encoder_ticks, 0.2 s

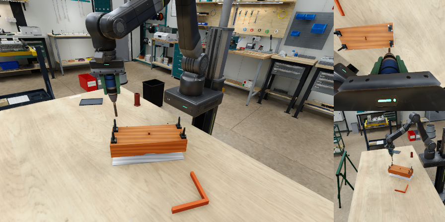R joints -7 37 79 2 67 -51, 570 -1 298, -6 2 -100, 83 -55 -6, 37. Torso joints 533. Base. Camera 857 570 552, -64 -61 -48, -71 70 7
1974,2469,2949,2066,2814,1473,37,533,0,0,2048

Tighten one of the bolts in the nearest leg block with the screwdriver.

1973,2461,2961,2053,2776,1478,27,533,0,0,2048
